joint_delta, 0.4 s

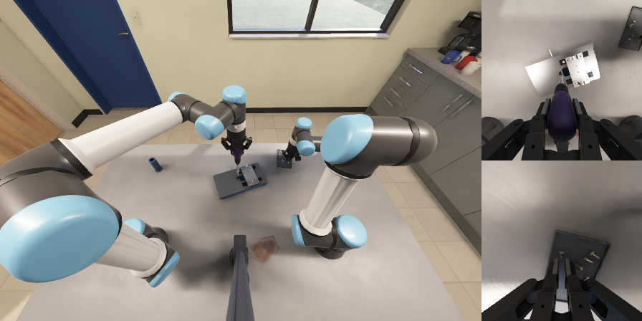R joints -5 14 123 137 89 -9, 536 -323 803, -2 1 -100, -8 100 2, 8. L joints 36 3 96 100 89 36, 395 8 1049, 1 -2 -100, 0 -100 2, 34. Camera -86 -1 1616, 60 -1 -80, -1 -100 0

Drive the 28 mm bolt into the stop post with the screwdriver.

R502500502505503500501 L500501518515502500491
